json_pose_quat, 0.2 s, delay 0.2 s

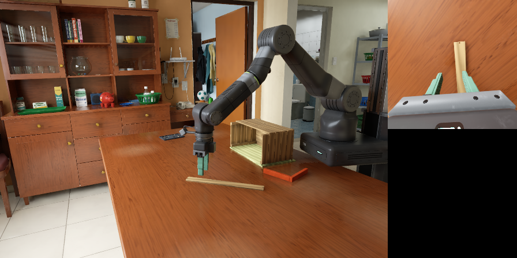R 689 128 823, 4 2 -100, -42 -91 -3, 48. Base. Camera 795 1053 1210, -8 -97 -23, -100 9 -3
{"arm": {"position": [0.689, 0.128, 0.823], "rotation": [0.012, -0.976, 0.216, -0.020], "gripper": 0.048}, "base": [0.000, 0.000, 0.000]}

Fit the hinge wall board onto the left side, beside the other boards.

{"arm": {"position": [0.603, 0.157, 0.816], "rotation": [0.009, -0.976, 0.216, -0.011]}}
